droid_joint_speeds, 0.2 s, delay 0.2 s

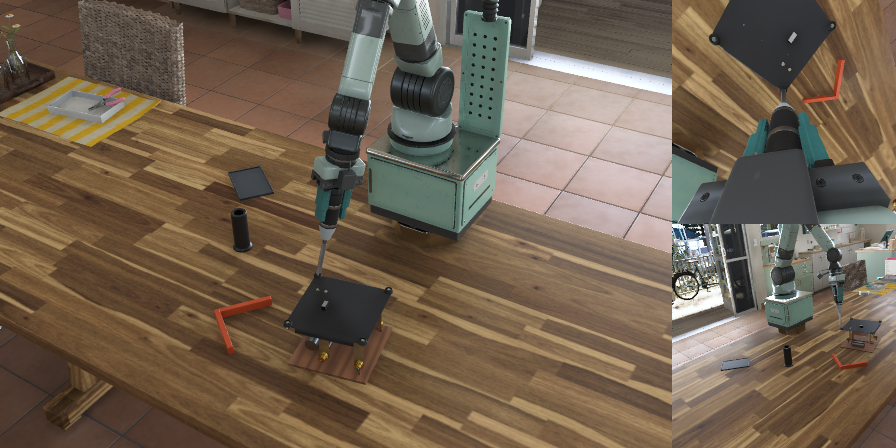R joints 0 16 7 127 -21 30 -38, 400 -26 270, 18 -13 -97, 86 -46 22, 37. Camera 1577 808 1263, -67 -47 -58, -55 83 -4

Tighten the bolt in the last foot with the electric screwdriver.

[-0.04, 0.02, -0.03, 0.01, -0.05, -0.03, 0.06, 0.72]
